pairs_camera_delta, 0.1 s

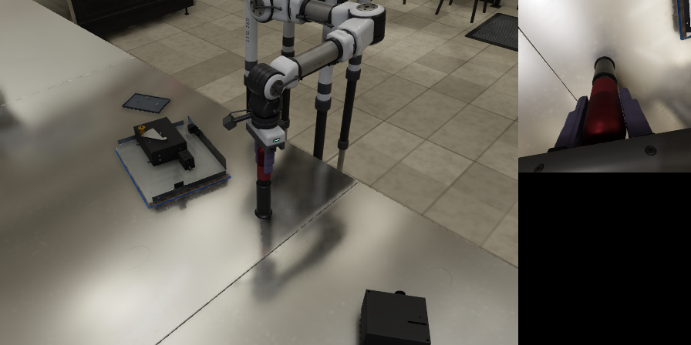R 12 -23 1089, -2 77 64, -45 -58 68, 36. Base. Camera 856, 0 -77 -64

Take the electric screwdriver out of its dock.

position x=+0 y=-6 z=-5 grip=-35 | base forward=+0 left=+0 turn_left=+0.0
